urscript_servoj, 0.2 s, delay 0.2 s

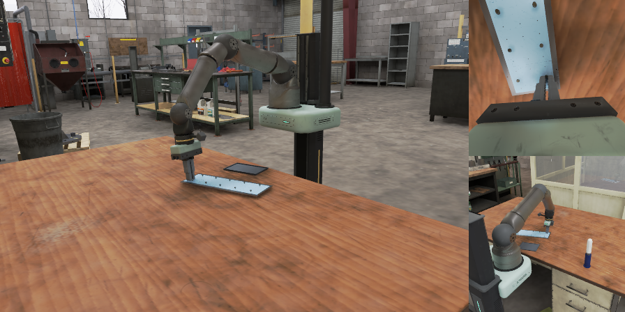R joints -5 67 13 68 -6 45 -91, 668 167 784, -2 13 -99, 96 28 2, 5. Torso joints 558. Base. Camera 1337 1317 1209, -58 -77 -26, -79 61 -3
servoj([-0.0912, 1.1645, 0.2264, 1.1884, -0.1084, 0.7928, -1.5952])
rq_move(244)
set_torso([0.558])
set_base([0.000, 0.000, 0.0000])

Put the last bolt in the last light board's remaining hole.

servoj([-0.1501, 1.1237, 0.1220, 1.2682, 0.0159, 0.6916, -1.1846])
set_base([0.000, 0.000, -0.0001])
